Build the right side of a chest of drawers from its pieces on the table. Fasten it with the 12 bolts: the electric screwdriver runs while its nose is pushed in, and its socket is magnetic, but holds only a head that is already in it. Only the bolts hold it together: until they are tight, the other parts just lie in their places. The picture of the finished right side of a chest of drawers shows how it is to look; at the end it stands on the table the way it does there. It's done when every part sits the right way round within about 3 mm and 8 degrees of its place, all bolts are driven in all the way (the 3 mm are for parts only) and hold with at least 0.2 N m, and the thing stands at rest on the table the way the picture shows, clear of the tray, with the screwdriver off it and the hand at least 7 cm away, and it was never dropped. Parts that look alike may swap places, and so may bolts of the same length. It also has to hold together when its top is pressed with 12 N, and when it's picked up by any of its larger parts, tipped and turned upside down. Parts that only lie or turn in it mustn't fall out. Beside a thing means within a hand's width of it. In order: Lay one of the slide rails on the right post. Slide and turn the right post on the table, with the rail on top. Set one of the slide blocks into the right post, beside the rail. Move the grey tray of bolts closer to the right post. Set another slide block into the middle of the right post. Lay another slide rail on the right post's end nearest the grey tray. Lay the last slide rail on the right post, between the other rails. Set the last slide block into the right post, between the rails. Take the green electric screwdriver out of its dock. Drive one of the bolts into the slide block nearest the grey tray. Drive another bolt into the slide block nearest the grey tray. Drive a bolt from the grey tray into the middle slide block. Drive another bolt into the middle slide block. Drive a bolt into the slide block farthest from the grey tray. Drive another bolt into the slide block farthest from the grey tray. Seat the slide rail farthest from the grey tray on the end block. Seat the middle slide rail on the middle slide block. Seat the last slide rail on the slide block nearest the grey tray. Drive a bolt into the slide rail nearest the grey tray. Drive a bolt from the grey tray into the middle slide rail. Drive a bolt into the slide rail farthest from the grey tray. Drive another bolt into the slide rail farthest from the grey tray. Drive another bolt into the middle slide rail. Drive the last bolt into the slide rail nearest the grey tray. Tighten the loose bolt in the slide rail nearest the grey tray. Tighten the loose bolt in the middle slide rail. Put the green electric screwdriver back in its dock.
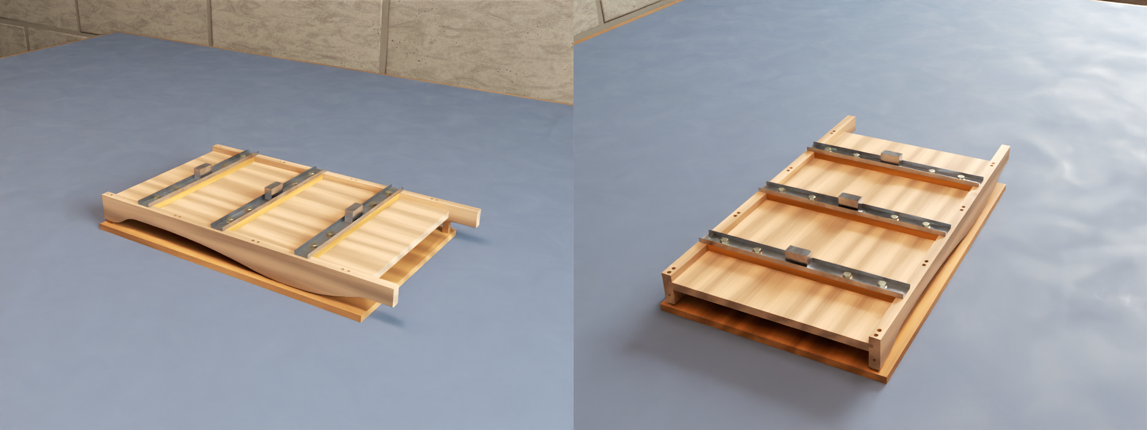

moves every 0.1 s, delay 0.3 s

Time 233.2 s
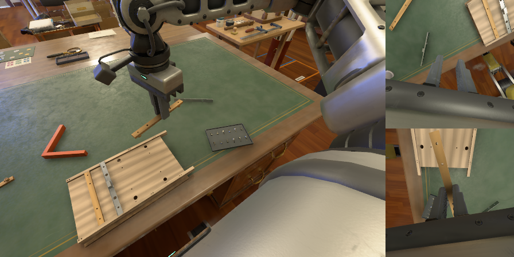C550 R482573319500600500421500561012e553512336 L401556266501600500598499482025e381524201 E466550

R486509489500482500500
R487509489500482500500
R487510489500481501500
R486510490500481501500
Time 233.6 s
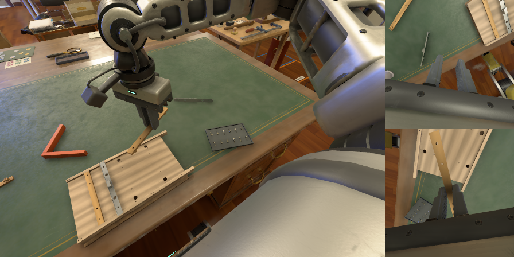C551 R475577314500600500407500537012e545513336 L401556266501600500598499482025e381524201 E466550

R485510490500482500500
R486509489500482500500
R486509489500482500500
R486510489500481500500
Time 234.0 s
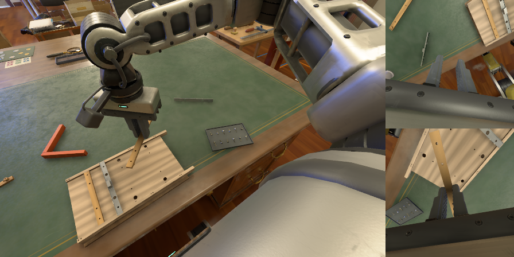C550 R469581309500600500400500509012e537515336 L401556266501600500598499482025e381524201 E466550

R485510488500481500500
R485509488500482500500
R486509489500482501500
R486510489500482501500
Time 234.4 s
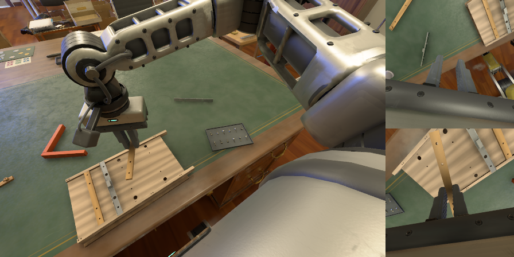C550 R463585305500600500402500481012e529518335 L401556266501600500598499482025e381524201 E466550

R488513489500483500500e483504494
R490516491500486500500
R492518493500489500500
R495519496500493500500
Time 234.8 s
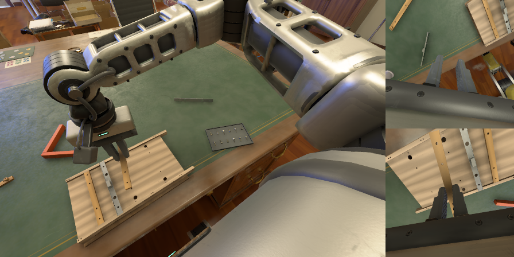C550 R457590299499600500411500455012e521521333 L401556266501600500598499482025e381524201 E466550

R497518498500496500500
R499514500
R500509500
hold
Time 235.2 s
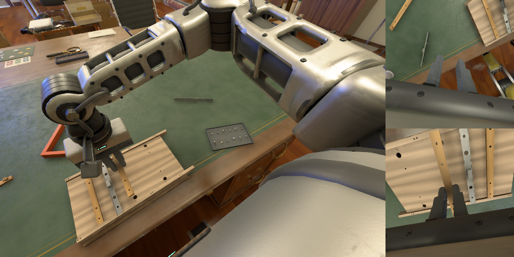C550 R454597297500600500418500443012e515524331 L401555266501600500598499482025e381524201 E466550

hold
R500500500
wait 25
R500502500
R500504500
R500507500
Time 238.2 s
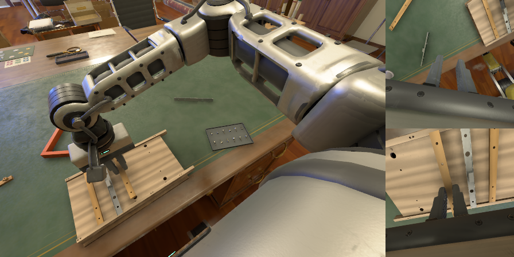C550 R454600297500600500419500442012e515526331 L401555266502600500598498482025e381524201 E466550

R501509500
R501509500499500500500
R500508501
R499506501
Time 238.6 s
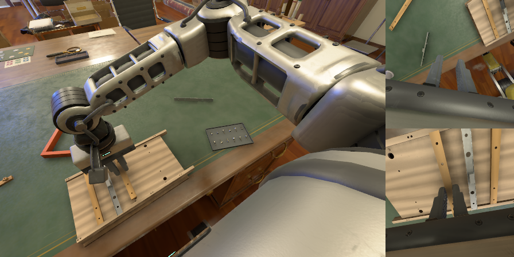C550 R454603297500600500419500442012e515527331 L401555266501600500598498482025e381524201 E466550

R499504499
R500502499
R500501500
hold
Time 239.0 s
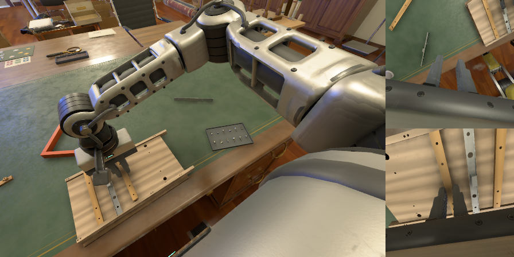C550 R454606297500600499419500442012e514530331 L401555266501600500598498482025e381524201 E466550

hold
R500501499
R501501499500501500500
R501501500
hold
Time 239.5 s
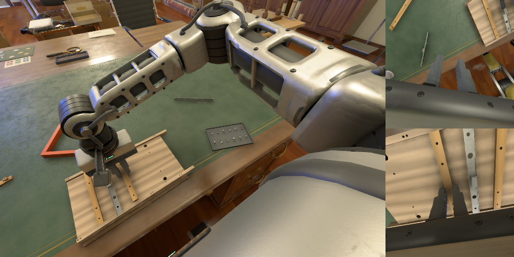C550 R454606297500600499419500442012e514530331 L401555266501600500598498482025e381524201 E466550

R500500501500499499500
R499500501
R498501500500500500500
R498501500500501500500
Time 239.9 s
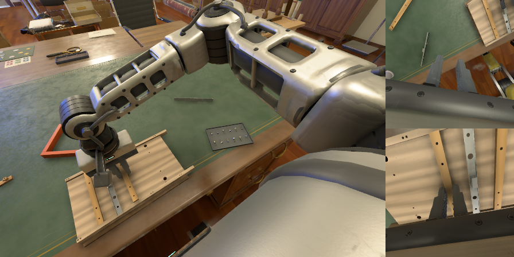C550 R454606297500600499418499442012e514530331 L401555266502600500598498482025e381524201 E466550

R499500499
hold
R501501499500500501500
R502501500500499501500
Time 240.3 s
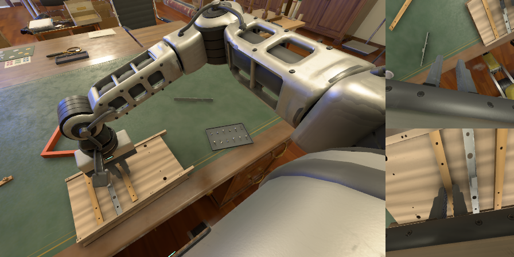C550 R454607297501600500418500442012e513530331 L401555266501600500598499482025e381524201 E466550

R501500501500500500500
R500500502
R499500502
R498501501
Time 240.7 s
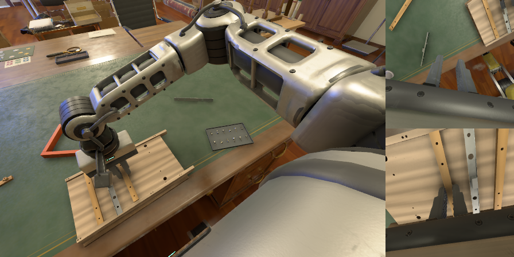C550 R454607297500600500419500442012e514530331 L401555266502600500598498482025e381524201 E466550

R498501499
R500501498500499500500
R501501499500500500500
R502502500
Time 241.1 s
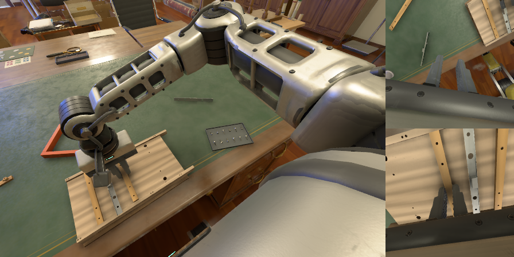C550 R454607297500600500418500442012e514530331 L401555266501600500598499482025e381524201 E466550

R502503501500501500500
R501503501500500500500
R500503501
hold
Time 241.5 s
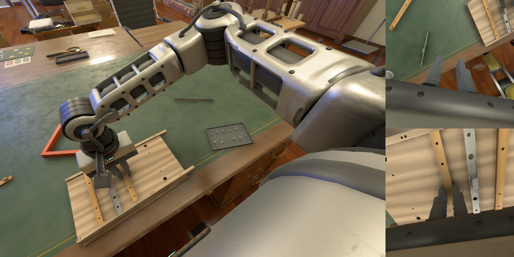C550 R454607297500600500418500442012e514531331 L401555266502600500598498482025e381524201 E466550

hold
hold
hold
hold
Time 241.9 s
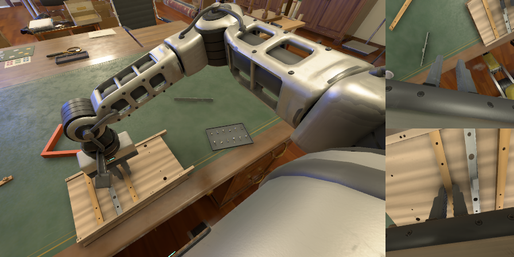C550 R454608297500600499418500442012e514531331 L401555266501600500598498482025e381524201 E466550

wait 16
R500501501500500500515
R500501501500500500513
hold
R500500500
hold
hold
hold
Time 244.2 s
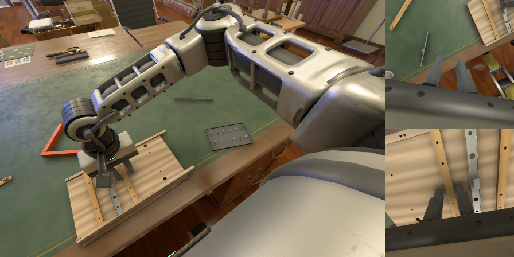C550 R454608297500600499418500442025e514531331 L401555266502600500598498482025e381524201 E466550

R500498500
R500496499
R500491499
R500486499
R500482500
R500480501
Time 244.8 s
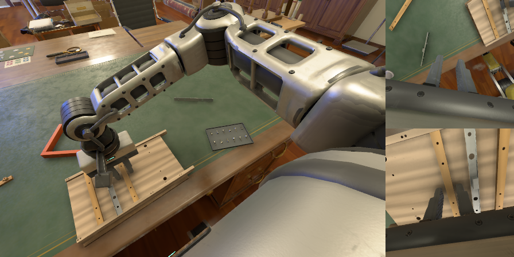C550 R454607297500600499418500442025e514531331 L401555266501600500598498482025e381524201 E466550

R500481500
R499486500
R499492500
hold
